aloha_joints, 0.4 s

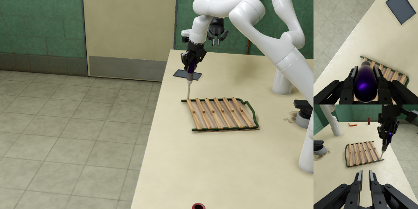R joints -65 43 -48 99 -22 73 121, 437 -338 249, 0 83 -56, 100 0 0, 15. L joints 21 52 -48 60 39 68 -10, 555 -112 199, 14 -17 -98, -80 -61 0, 36. Camera 543 1535 884, 9 -87 -48, -99 -12 3
[0.365, 0.916, -0.843, 1.053, 0.684, 1.194, -0.172, 0.43, -1.128, 0.755, -0.832, 1.725, -0.388, 1.276, 2.108, 0.18]

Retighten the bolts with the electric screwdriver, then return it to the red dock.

[0.368, 0.918, -0.843, 1.039, 0.680, 1.207, -0.165, 0.00, -1.128, 0.755, -0.833, 1.725, -0.388, 1.276, 2.108, 0.18]
